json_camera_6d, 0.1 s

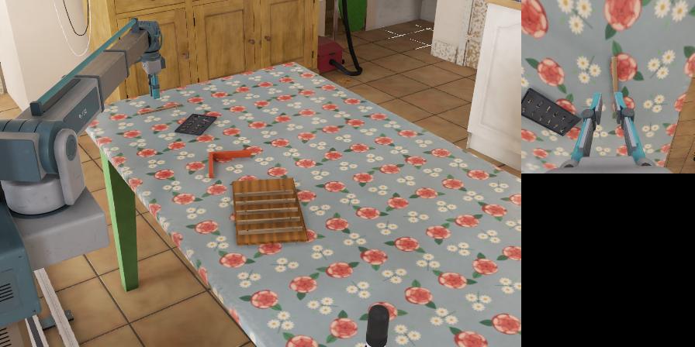R -381 -289 2204, 2 87 49, -44 -43 79, 20. Base. Camera 914, -2 -87 -50
{"arm": {"position": [-0.381, -0.289, 2.204], "rotation": [-0.898, 0.234, -0.372, -0.439, -0.433, 0.787], "gripper": 0.020}, "base": [0.000, 0.000, 0.000]}

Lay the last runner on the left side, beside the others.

{"arm": {"position": [-0.388, -0.296, 2.215], "rotation": [-0.894, 0.237, -0.380, -0.448, -0.439, 0.779], "gripper": 0.020}, "base": [0.000, 0.000, 0.000]}
